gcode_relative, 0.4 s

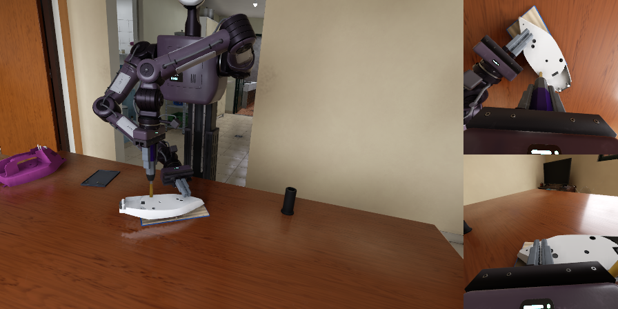R 443 163 63, 64 70 -31, 74 -67 0, 4. L 489 54 170, 0 -1 -100, 100 -2 0, 29. Base. Camera 1191 495 493, -92 -22 -32, -26 96 8

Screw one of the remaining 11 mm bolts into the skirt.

T1 G91 G1 X0.0 Y0.0 Z0.0 A0.0 B0.0 C0.0 S6.9
T2 G91 G1 X-2.6 Y-1.4 Z0.0 A0.0 B0.0 C0.0 S0.2
